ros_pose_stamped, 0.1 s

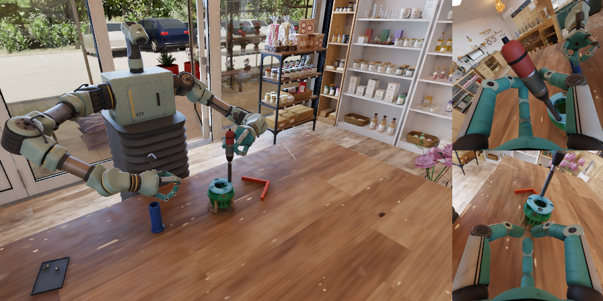R 487 -62 902, 7 93 -36, 95 -17 -25, 14, tips 0 -15 133, 13 7 133, -13 7 133. L 552 136 1018, 43 -90 -3, -90 -43 0, 21, tips 0 29 146, 6 -12 140, -6 -12 140. Base. Camera 1256 -400 1460, -72 52 -46, 59 81 -1
right_pose: {position: {x: 0.4872, y: -0.0617, z: 0.9023}, orientation: {x: -0.677, y: -0.471, z: -0.359, w: 0.437}}
right_gripper: {position: 0.0136}
right_thumb: {thumb_x: 0.0000, thumb_y: -0.0148, thumb_z: 0.1326}
right_index: {index_x: 0.0129, index_y: 0.0075, index_z: 0.1326}
right_middle: {middle_x: -0.0128, middle_y: 0.0073, middle_z: 0.1326}
left_pose: {position: {x: 0.5524, y: 0.1362, z: 1.0178}, orientation: {x: 0.607, y: -0.382, z: 0.589, w: 0.372}}
left_gripper: {position: 0.0213}
left_thumb: {thumb_x: 0.0000, thumb_y: 0.0290, thumb_z: 0.1464}
left_index: {index_x: 0.0056, index_y: -0.0122, index_z: 0.1399}
left_middle: {middle_x: -0.0057, middle_y: -0.0122, middle_z: 0.1400}
base: {forward: 0.0000, left: 0.0000, turn_left: 0.000}

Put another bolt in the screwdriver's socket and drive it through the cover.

right_pose: {position: {x: 0.4868, y: -0.0863, z: 0.9122}, orientation: {x: -0.607, y: -0.589, z: -0.399, w: 0.353}}
right_thumb: {thumb_x: 0.0000, thumb_y: -0.0149, thumb_z: 0.1326}
right_index: {index_x: 0.0130, index_y: 0.0074, index_z: 0.1325}
right_middle: {middle_x: -0.0131, middle_y: 0.0070, middle_z: 0.1321}
left_pose: {position: {x: 0.5526, y: 0.1364, z: 1.0143}, orientation: {x: 0.607, y: -0.382, z: 0.589, w: 0.372}}
left_gripper: {position: 0.0062}
left_thumb: {thumb_x: -0.0010, thumb_y: 0.0011, thumb_z: 0.1334}
left_index: {index_x: -0.0044, index_y: 0.0028, index_z: 0.1308}
left_middle: {middle_x: 0.0062, middle_y: 0.0027, middle_z: 0.1290}
